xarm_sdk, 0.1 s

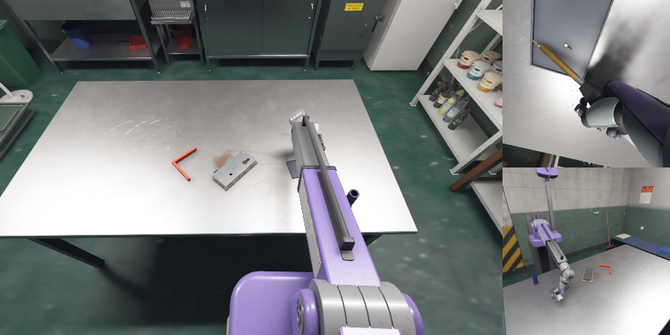R 756 -172 39, -6 -95 -29, 21 27 -94, 0, tips 36 66 102, 19 31 74, 5 29 74, -8 26 69, -20 27 69. Base. Head 1 55. Camera 29 172 894, 57 1 -82, 2 -100 0
arm.set_servo_cartesian([756.1, -172.5, 39.5, -107.3, 10.7, 173.3])
arm.set_gripper_position(0)
arm.move_thumb(36.1, 65.5, 101.6)
arm.move_index(19.1, 31.5, 73.5)
arm.move_middle(5.5, 28.5, 74.4)
arm.move_ring(-8.5, 25.9, 68.6)
arm.move_little(-20.2, 27.2, 69.2)
base.move(0.0, 0.0, 0.0)
head.move(1.0, 55.0)

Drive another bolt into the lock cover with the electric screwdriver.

arm.set_servo_cartesian([753.6, -172.1, 39.3, -107.4, 11.2, 173.3])
arm.move_thumb(34.0, 72.1, 98.0)
arm.move_index(20.2, 30.4, 64.6)
arm.move_middle(5.5, 28.4, 74.2)
arm.move_ring(-8.7, 27.9, 50.6)
arm.move_little(-18.1, 27.2, 50.2)
head.move(0.9, 55.0)
